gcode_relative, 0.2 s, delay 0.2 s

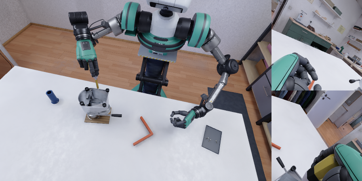R 505 -263 364, 17 5 -98, 82 55 17, 27, tips 15 23 124, 23 65 126, 7 65 125, -10 44 56, -22 42 51. L 525 134 143, 2 -97 -25, -98 3 -19, 1, tips 17 -35 107, 18 -59 108, 7 -43 74, -10 -40 66, -21 -39 60. Base. Camera 925 -1 851, -60 -9 -80, -22 97 5

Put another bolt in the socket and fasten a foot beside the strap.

T1 G91 G1 X-0.8 Y-23.9 Z-9.8 A0.0 B0.0 C0.0 S11.5
T2 G91 G1 X-0.3 Y35.6 Z-9.5 A7.1 B-1.4 C-4.0 S0.9
